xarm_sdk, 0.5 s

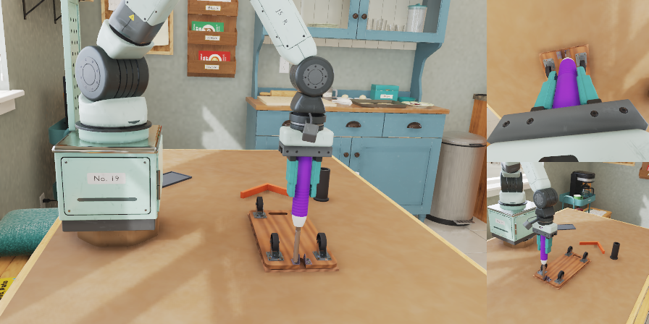R 384 -224 179, -1 0 -100, -100 3 1, 32. Camera 144 -1026 453, 14 95 -26, 99 -14 4
arm.set_servo_cartesian([383.8, -224.3, 178.6, 179.6, -0.3, -91.6])
arm.set_gripper_position(286)

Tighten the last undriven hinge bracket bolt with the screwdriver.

arm.set_servo_cartesian([384.0, -224.1, 175.7, 179.8, -0.4, -91.7])
arm.set_gripper_position(3)
